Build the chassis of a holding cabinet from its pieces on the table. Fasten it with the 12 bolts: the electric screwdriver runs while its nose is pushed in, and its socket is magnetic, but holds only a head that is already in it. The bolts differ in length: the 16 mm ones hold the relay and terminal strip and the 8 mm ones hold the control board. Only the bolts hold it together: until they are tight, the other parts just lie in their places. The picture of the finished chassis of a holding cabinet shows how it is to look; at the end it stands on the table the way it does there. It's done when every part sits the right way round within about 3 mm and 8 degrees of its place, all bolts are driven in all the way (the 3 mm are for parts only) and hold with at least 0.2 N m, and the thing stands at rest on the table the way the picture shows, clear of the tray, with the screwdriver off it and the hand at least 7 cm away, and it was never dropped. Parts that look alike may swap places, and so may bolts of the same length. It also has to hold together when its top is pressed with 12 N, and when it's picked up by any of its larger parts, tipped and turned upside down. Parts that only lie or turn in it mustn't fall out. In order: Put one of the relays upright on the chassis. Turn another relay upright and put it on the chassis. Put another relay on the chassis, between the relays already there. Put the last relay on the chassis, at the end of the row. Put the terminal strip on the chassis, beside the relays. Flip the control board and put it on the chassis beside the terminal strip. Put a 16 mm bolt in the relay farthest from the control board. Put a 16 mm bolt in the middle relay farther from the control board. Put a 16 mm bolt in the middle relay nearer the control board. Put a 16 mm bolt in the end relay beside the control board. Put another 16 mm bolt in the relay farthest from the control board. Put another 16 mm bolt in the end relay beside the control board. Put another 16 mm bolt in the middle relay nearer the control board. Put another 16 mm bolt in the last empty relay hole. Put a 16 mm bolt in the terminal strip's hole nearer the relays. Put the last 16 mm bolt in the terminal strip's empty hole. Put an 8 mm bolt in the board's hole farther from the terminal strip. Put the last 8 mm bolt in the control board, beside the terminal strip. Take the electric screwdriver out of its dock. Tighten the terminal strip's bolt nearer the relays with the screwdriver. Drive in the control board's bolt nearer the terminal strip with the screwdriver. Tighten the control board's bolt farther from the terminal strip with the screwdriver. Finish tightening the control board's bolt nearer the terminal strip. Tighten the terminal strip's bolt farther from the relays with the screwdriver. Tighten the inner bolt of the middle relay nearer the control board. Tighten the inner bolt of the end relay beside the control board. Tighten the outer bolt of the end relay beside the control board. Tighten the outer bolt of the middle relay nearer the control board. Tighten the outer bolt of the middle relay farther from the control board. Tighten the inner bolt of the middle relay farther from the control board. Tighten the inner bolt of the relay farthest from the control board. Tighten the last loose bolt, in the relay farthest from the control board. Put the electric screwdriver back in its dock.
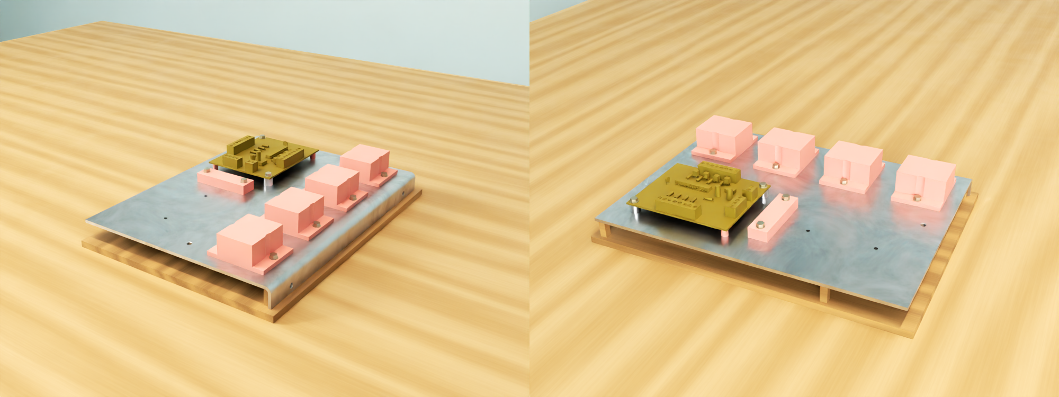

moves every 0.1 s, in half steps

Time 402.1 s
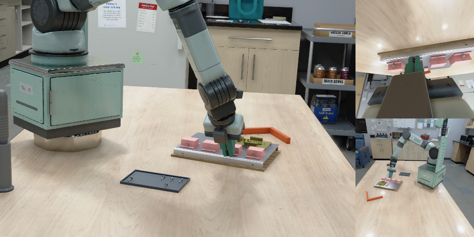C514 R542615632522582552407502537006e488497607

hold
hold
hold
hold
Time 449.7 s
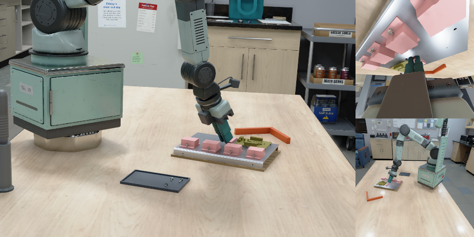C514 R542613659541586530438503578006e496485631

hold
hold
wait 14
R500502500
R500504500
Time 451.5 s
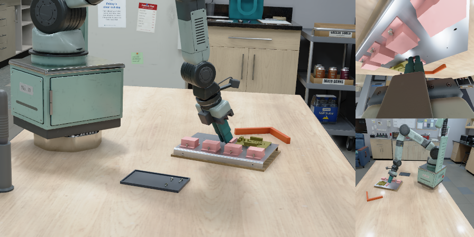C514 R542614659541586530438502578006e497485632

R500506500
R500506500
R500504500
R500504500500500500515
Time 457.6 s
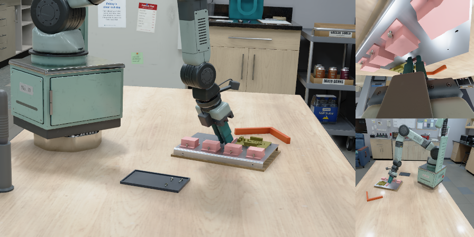C514 R542615659541586530438502578011e499485638

R500488500
R499476497499500502500
R494462481490498506500
R484456456479494514500
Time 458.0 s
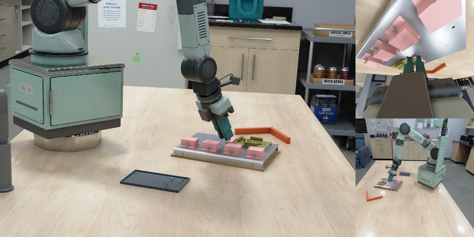C514 R542610657539588527437504578011e496480637

R472466426465490525500
R466480398451488531500e454490414
R461488386444486535500
R452496391445484537500
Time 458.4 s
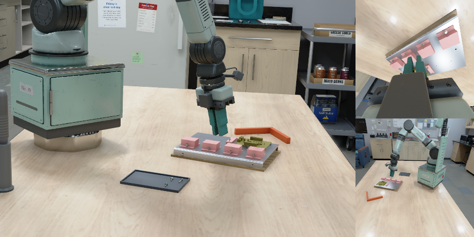C514 R535604637517599498429513569011e487476624

R448502389444486539500e518506527
R447502391444486539500
R445502392443486538500
R443502395443484538500
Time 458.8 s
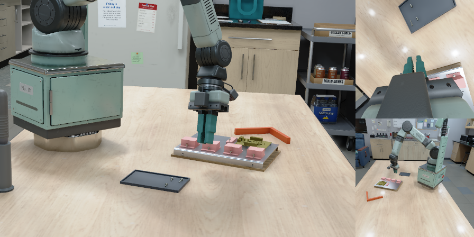C514 R523605613491591459418517555011e492479630

R444510402446486536500
R446520412450488533500
R454532430460490527500
R468538453473492518500
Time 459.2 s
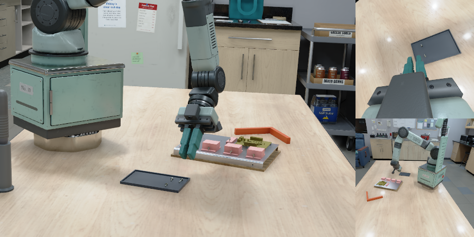C514 R512609595477567429410513541011e501491635

R482534478487496509500
R492526494
R497516501
hold
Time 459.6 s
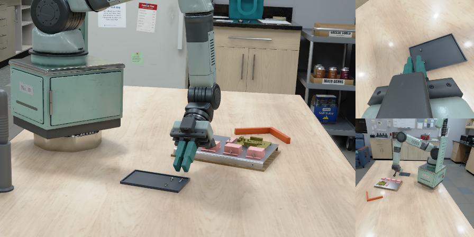C514 R509614592476562425409511539011e505498636

hold
R500500500
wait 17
R500506500499500502500
R501516498
R501520498
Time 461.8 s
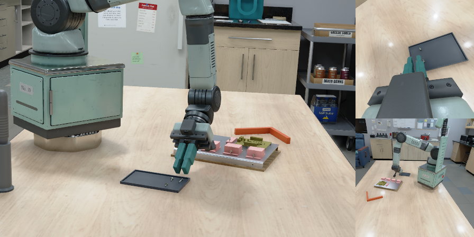C514 R509615592475561425409511539011e505500636

R500520500
R500516500498498499500
R500510500
R500504500500500500500
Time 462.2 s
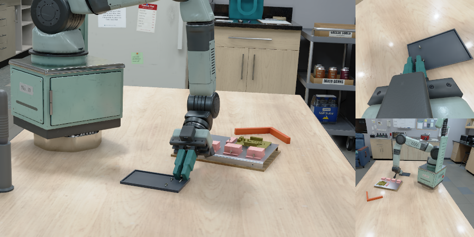C514 R509619591476561424408511538011e506504637

hold
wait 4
R500500500
R500498500500500500489
hold
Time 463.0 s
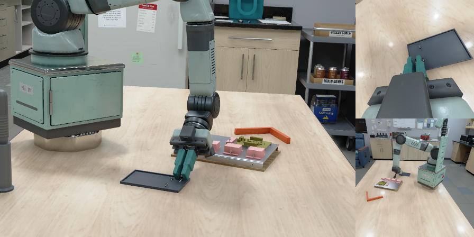C514 R509619592476561424408511538007e506504636

R500500500
hold
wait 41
R500492500
R500480500
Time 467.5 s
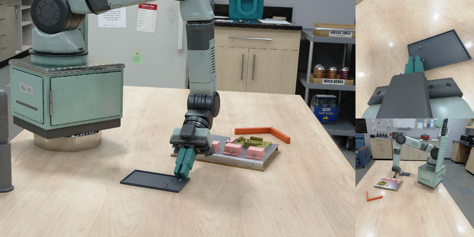C514 R509618592476561424408511538006e506503636

R508462511496504491500
R521444526488512479500
R533440546483518462500
R543450562480524447500
